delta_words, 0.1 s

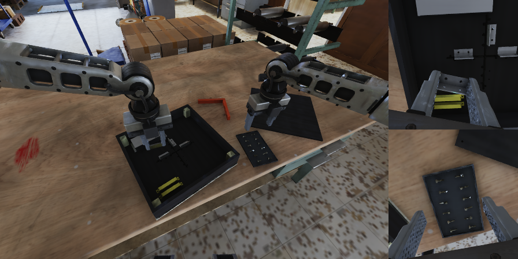R 226 414 395, 1 100 0, 97 -1 26, 76. L -116 390 293, 0 100 0, 95 0 32, 35. Base. Head -1 48. Camera 1270, 0 75 67, 100 0 0

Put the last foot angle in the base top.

R right 0 tipaway 0 L right 16 down 2 away 1 cw 17 close 16 B500500500
